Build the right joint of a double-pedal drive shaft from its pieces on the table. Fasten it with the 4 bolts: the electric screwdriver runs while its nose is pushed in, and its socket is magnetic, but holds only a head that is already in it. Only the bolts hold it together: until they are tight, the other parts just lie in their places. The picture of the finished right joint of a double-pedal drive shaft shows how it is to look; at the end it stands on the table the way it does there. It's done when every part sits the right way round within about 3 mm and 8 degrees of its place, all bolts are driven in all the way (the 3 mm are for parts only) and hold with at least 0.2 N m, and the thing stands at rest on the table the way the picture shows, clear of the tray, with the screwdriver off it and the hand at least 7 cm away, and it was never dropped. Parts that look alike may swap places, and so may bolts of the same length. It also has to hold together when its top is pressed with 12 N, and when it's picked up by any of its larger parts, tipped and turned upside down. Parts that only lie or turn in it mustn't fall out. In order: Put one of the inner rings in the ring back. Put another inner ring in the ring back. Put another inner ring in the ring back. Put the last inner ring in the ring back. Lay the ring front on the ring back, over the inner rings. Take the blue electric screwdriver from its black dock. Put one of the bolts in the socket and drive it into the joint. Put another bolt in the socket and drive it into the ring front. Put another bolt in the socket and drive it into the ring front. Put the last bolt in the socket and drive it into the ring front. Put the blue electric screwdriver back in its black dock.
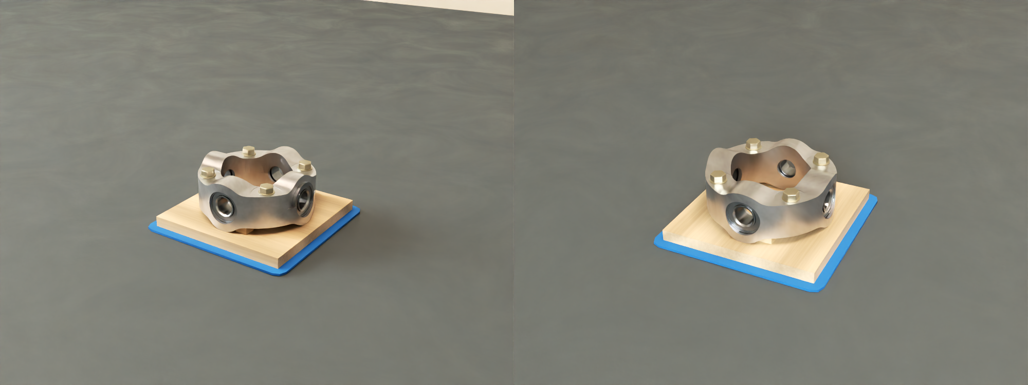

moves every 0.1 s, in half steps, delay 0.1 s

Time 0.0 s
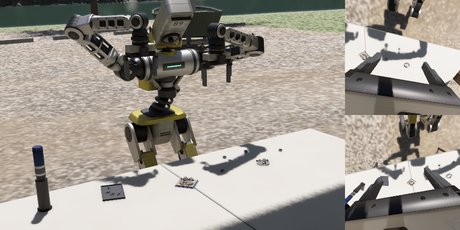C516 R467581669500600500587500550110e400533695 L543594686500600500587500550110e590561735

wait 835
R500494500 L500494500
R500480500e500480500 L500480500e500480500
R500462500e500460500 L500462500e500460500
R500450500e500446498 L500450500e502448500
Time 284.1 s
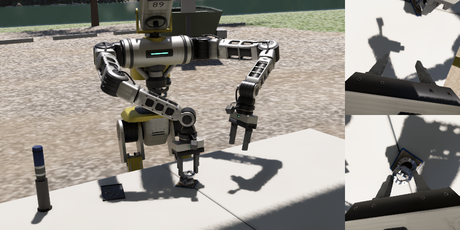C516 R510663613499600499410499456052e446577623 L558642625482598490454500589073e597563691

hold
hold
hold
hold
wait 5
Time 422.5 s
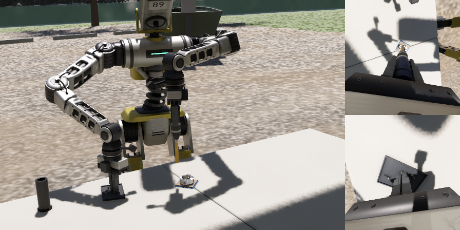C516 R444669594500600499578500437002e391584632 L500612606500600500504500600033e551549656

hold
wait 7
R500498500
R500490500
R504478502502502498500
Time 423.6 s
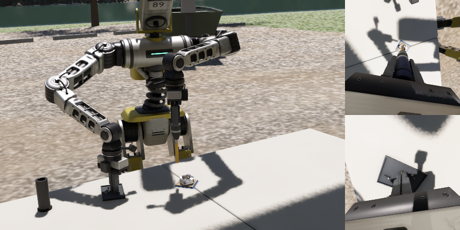C516 R444669594500600499578500437002e391583632 L500612606500600500504500600033e551549656

R508468503504504494500
R518468505507506484500
R532472506514510471500
R547478509520516461500
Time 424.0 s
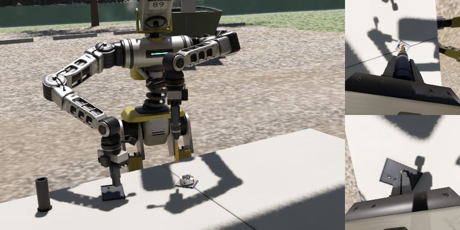C516 R449662595512599505574494433002e388582633 L500612606500600500504500600033e551549656

R555480511523520452500
R561484514527522446500
R563484514529522446500
R565486512529520446500
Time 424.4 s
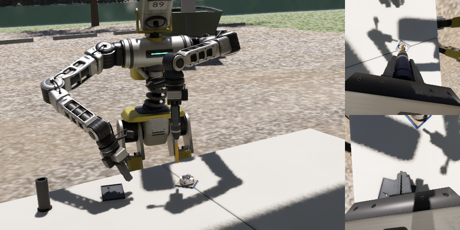C516 R461659597549585518558483421002e387587636 L500612606500600500504500600033e551549656

R567486512531518446500
R565488512535516448500
R561492512537514450500
R557494512539512449500
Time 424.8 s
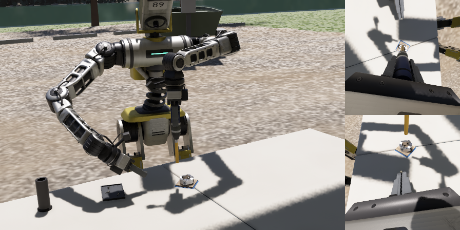C516 R475656600579554528542485410002e393598638 L500612606500600500504500600033e551549656

R555494513537510452500
R555494513533510456500
R553496511530508462500
R551498511520506473500
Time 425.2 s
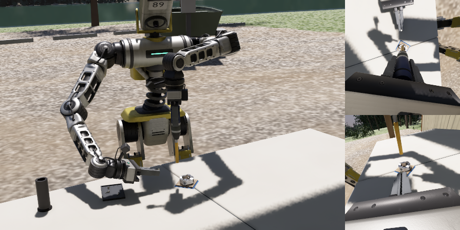C516 R488655602594514531531498405002e407610641 L500612606500600500504500600033e551549656

R551500513513504483500
R545502513
R539502512502500498500
R527502510
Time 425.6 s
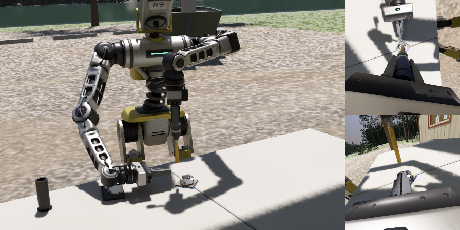C516 R497655605595508530530500405002e414613642 L500612606500600500504500600033e551549656

R516504507
R508504503
hold
hold
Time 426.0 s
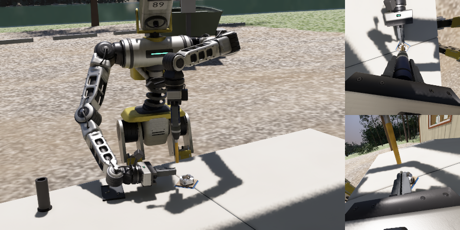C516 R499656605595508530530500405002e416614642 L500612606500600500504500600033e551549656

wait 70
L498500500
L494506498
L490512497
L488514497
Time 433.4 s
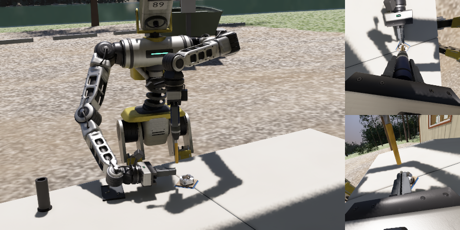C516 R499656605595508530530500405002e415614642 L499613606500600500504500600033e550550656

L490514497
R500498500 L496512498
L498512500
L500512502
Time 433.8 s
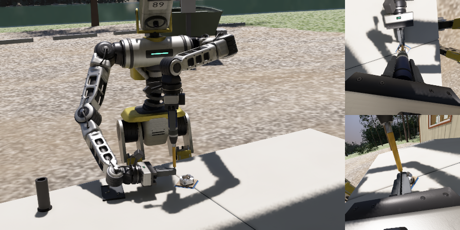C516 R499656605595508530530500405002e415614642 L498616605500600500504500600033e548552655

L500512504
L500512502
L500510502
hold
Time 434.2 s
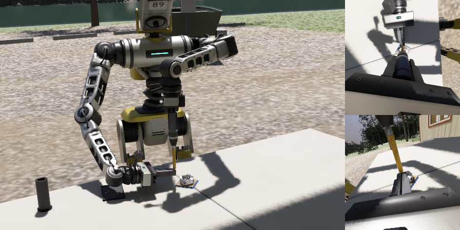C516 R498657605595509530530500405002e415614642 L498618605500600500504500600033e548552655

hold
hold
L498502502
L498496502
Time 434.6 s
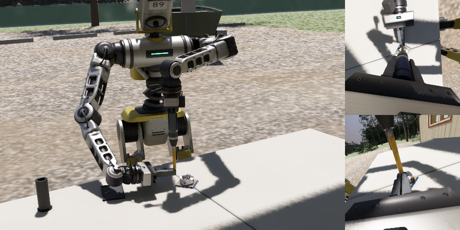C516 R499656605595509530530500405002e415614642 L498618605501600500504500600033e548552655

L498494502
hold
hold
L498500502
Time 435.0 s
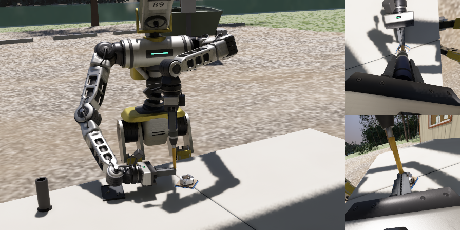C516 R499656605595508530531500405001e415614642 L497617605501600499504501600033e548552655

hold
hold
hold
hold
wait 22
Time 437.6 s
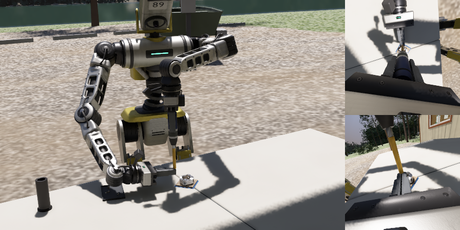C516 R499656605595508530531500405001e415614642 L497617606501600499504500600033e548552655

hold
hold
hold
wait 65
R500500500500500500514
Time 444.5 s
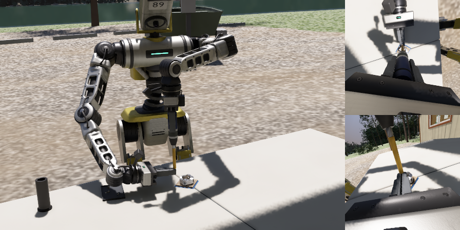C516 R499656605595508530531500405002e415614642 L497617606501600499504500600033e548552655

R500500500500500500510
hold
hold
hold
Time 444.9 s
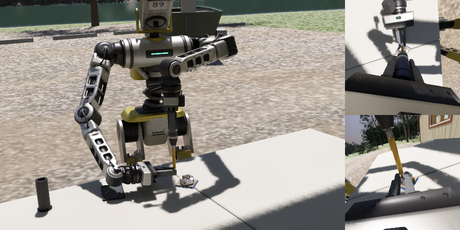C516 R499656605595508531531500405012e415614642 L497617606501600500504500600033e548552655

R496500498
R492500499
R482498495498500502500 L504498502
R474498496494498506505 L508498501
R463496490483494515500 L514500501
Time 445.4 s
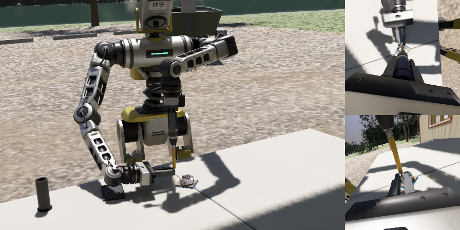C516 R496656605595509531531499405012e412613642 L498617606500600500504500600033e549552656

R455494485473492524500 L518504501
R449496481464488532500 L520512503
R445498479456486541500 L518518505
R442498476453484545500e444432475 L512518503
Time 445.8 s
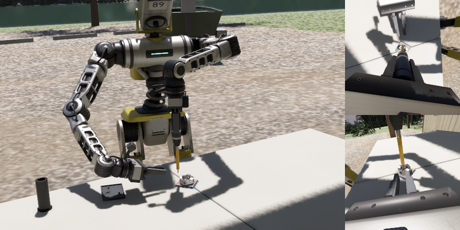C516 R486655601588535532539486409017e400604638 L502619606500600500504500600033e552553656

R440498474453484545504 L508516499
R438500474455480545500 L502512500
R438502474457478547500 L500506500
R436506474461474549500 L500502502
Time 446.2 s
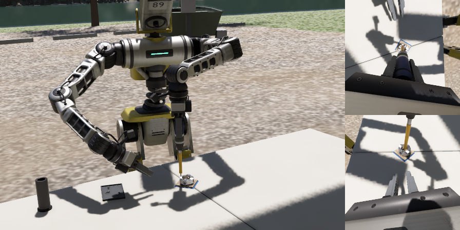C516 R471655595562575522561472426021e392590634 L503623606500600500504500600033e553554656

R432508474465470548500
R432510476469468550500
R436510476471468550500
R442514476473470548503
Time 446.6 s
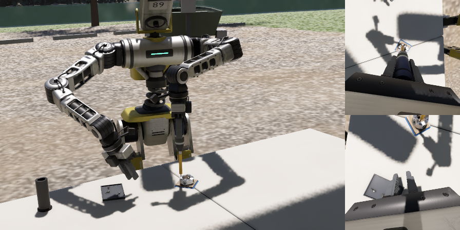C516 R457657590526596511584484448021e392582631 L503623607500600500504500600033e553555656

R448518477477472542500
R461524482482480531496
R475528490489488519500
R488526497495494510500
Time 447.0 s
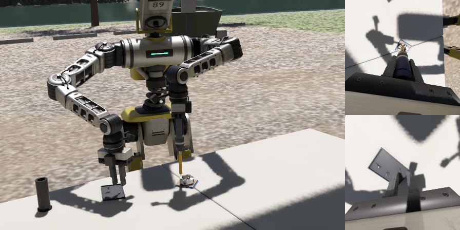C516 R448661586502600500593499463020e395581629 L503623607500600500504500600033e553555656

R496522498
R500512500
hold
hold
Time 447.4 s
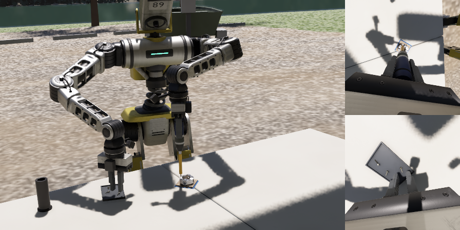C516 R448664586500600500593500464020e396582629 L503623607500600500504500600033e553555656

hold
R500502500
hold
R500500500
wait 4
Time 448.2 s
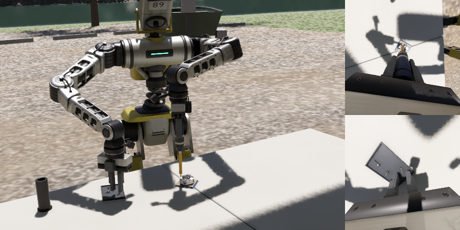C516 R448665586500600500593500464020e396582629 L503623607500600500504500600033e553555656

hold
hold
hold
hold
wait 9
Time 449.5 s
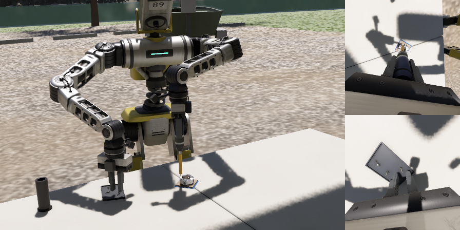C516 R448665586500600500593500464020e396582629 L503623607500600500504500600033e553555656

hold
hold
hold
hold
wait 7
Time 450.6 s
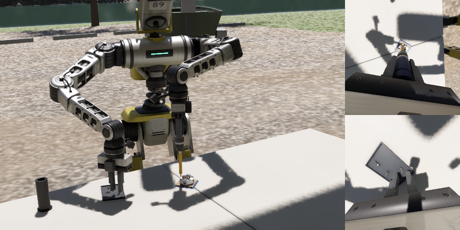C516 R448665586500600500593500464020e396582629 L503623607500600500504500600033e553555656

hold
hold
hold
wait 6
R500502502500498500494 L500500498
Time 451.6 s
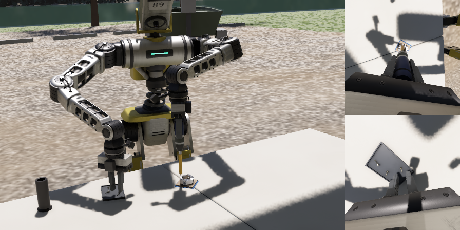C516 R448665586500600500593500464020e396582629 L503623607500600500504500600033e553555656

R502506502 L500500496
R502512502500496500494 L502502496
R500518502500496500500
R500518502 L500502500
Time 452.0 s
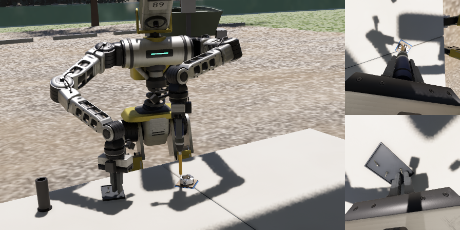C516 R448667586500600500594500466010e397584629 L503624606500600500504500600033e553555656

R502514502 L500502500
R502510500 L500504500
R500508500 L500504500
hold
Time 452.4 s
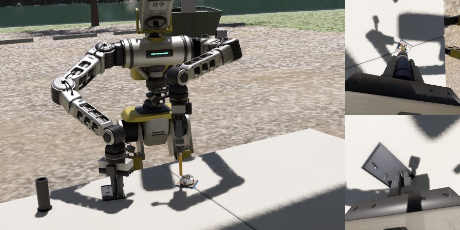C516 R448669586500600500594500466010e398585629 L503625606500600500504500600033e553556656

hold
R500502502500500500490
hold
hold
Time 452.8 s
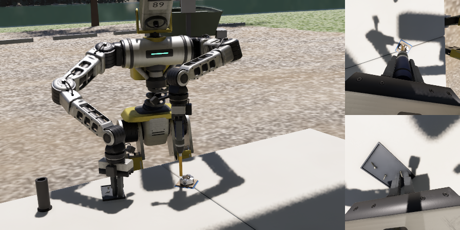C516 R448669586500600499594500466002e398585629 L503625606500600500504500600033e553556656

hold
hold
hold
hold
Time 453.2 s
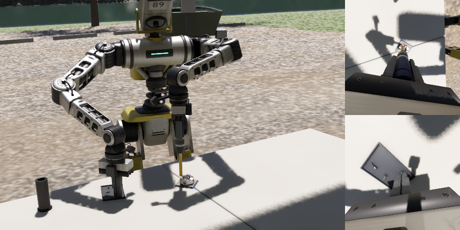C516 R448669586500600499594500466001e398585629 L503625606500600500504500600033e553556656

hold
hold
hold
hold
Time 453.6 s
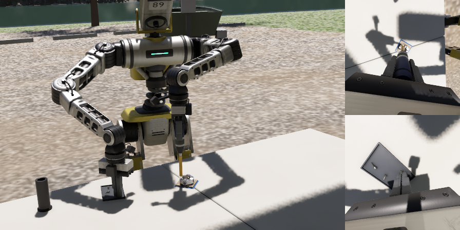C516 R448669586500600499594500466001e398585629 L503625606500600500504500600033e553556656

hold
hold
hold
hold
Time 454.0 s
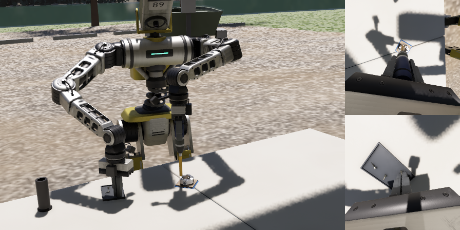C516 R448669586500600499594500466002e398585629 L503625606500600500504500600033e553556656

hold
R498498502 L500504500
R498492502 L500510500
R502478502502502498500 L500512500
R508466505504506494500 L500510500
R523462513509514483500 L500510502
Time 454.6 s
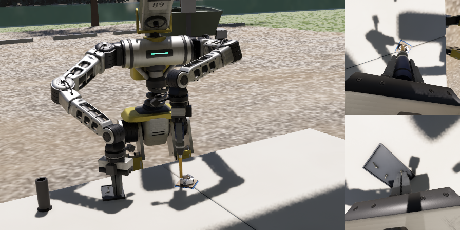C516 R448666587501600500594499465002e396583629 L503627606501600500504500600033e552557656

R539466520516524473500
R554470527524534462500
R562472532529542456500e481508513
R568476534533544454500 L500508500
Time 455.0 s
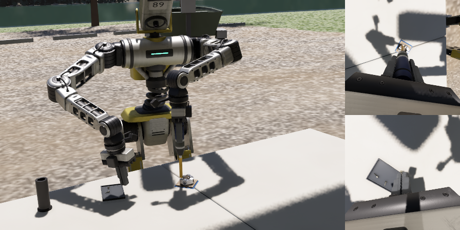C516 R460658593529595513580483442002e392584631 L503627606501600500504500600033e553557656

R570478532535542454500
R572482532539540453500
R570486532543536455500
R570494534548532459500
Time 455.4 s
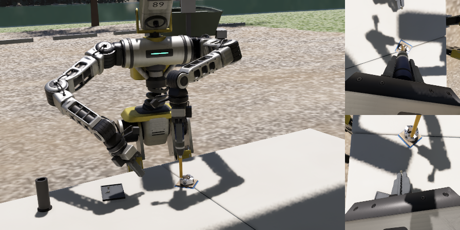C516 R473655599560577522555480419002e391591635 L503627606501600500504500600033e552557656

R568500532546530461500
R566504530538524468500
R560508526529518476500
R554512523517510485500 L500508500
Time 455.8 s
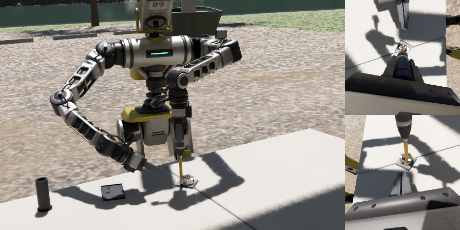C516 R487655605582550528534496406002e396601638 L503627606501600500504500600033e552557656

R545514517508506494500
R533512512
R520510507500500500500 L500508500
R510506503
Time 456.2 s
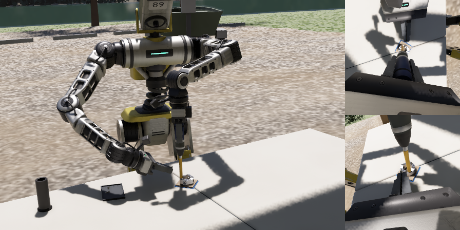C516 R496657609585545527530500405002e401605639 L503627606501600500504500600033e552557656

L498508502
hold
L500506500
hold
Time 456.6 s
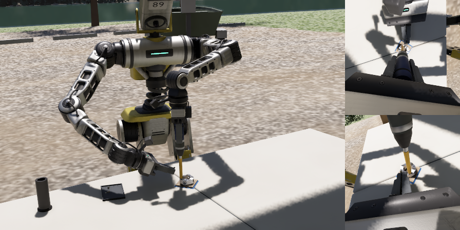C516 R497658609585545527530500405002e401605639 L503627606501600500504500600033e552557656

L500508500
hold
L500508500
hold
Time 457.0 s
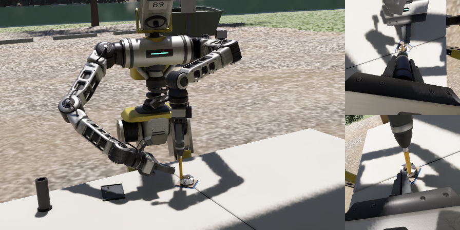C516 R497658609585545527531500405002e401605639 L503628606501600500504500600033e552557656

L500510500
hold
hold
hold
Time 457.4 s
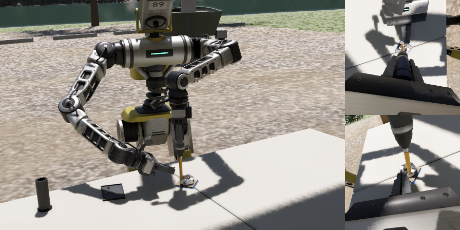C516 R497658609585545527531500405002e401605639 L503628606501600500504500600033e552557656

L500508502
hold
hold
L500508500
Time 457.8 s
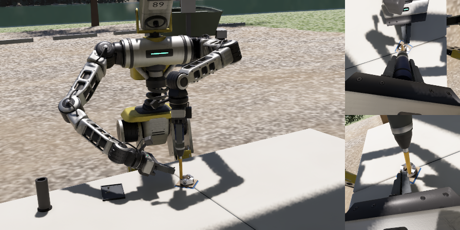C516 R497658609585545527531500405002e401605639 L503628606501600500504500600033e552557656

hold
hold
L500508500
hold
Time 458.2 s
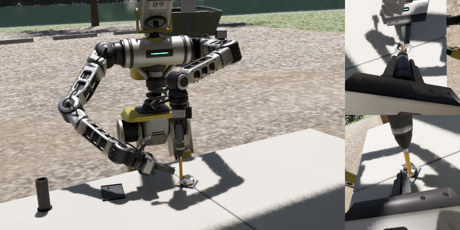C516 R497658609585545527531500405002e401605639 L503628606501600500504500600033e552557656

hold
hold
hold
hold
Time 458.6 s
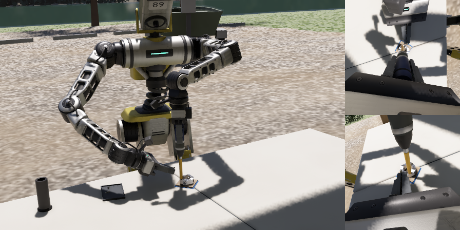C516 R497658609585545527531500405002e401605639 L503628606501600500504500600033e552557656

hold
hold
hold
hold
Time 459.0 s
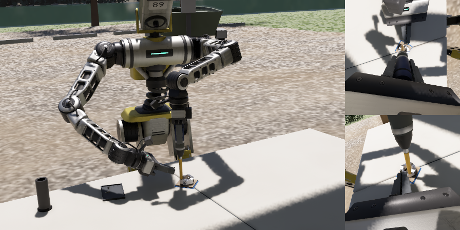C516 R497658609585545527531500405002e401605639 L503628606501600500504500600033e552558656

hold
hold
hold
hold
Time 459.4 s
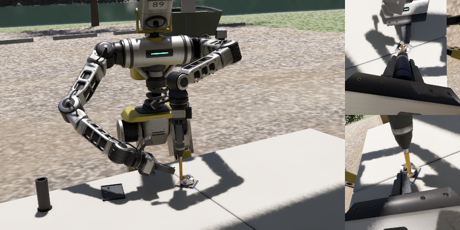C516 R497658609585545527531500405002e401605639 L503628606501600500504500600033e552557656

hold
hold
hold
hold
L498508500
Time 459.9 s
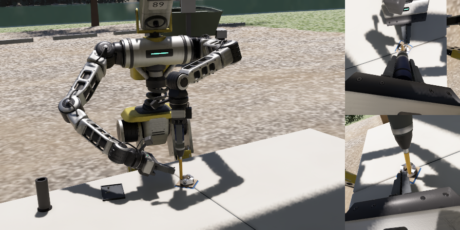C516 R497658609585545527531500405002e401605639 L503628606501600500504500600033e552557656

hold
hold
hold
hold
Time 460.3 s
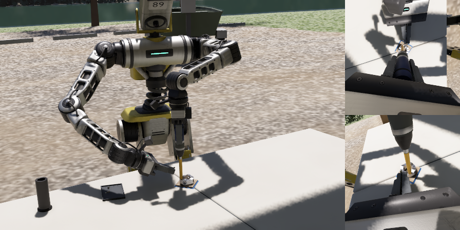C516 R497658609585545527531500405002e401605639 L503628606501600500504500600033e552558656

hold
hold
hold
hold
